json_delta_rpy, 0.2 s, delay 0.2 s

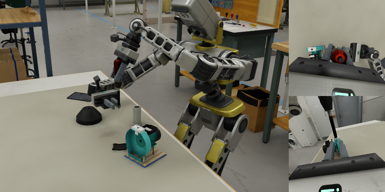R 535 -70 175, 17 98 0, 98 -17 0, 16. L 550 -42 314, 47 -13 -87, -26 -96 0, 30. Base. Camera 1278 920 724, -62 -68 -38, -74 67 1

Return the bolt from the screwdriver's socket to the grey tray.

{"right": {"position": {"x": 1.3, "y": 8.0, "z": -0.2}, "grip": 0.09}, "left": {"grip": 0.18}}
